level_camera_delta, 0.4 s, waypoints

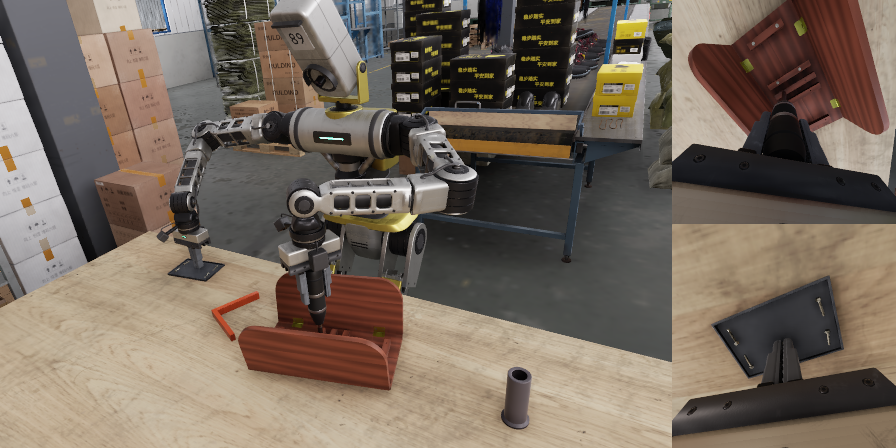R -500 685 1227, 0 100 0, -86 0 52, 2. L -91 518 764, -1 100 0, 87 1 49, 38. Base. Camera 1462, -4 43 90, 100 10 0

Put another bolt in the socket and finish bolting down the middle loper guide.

R525469459491523479499 L495465504501498500462 B500500500
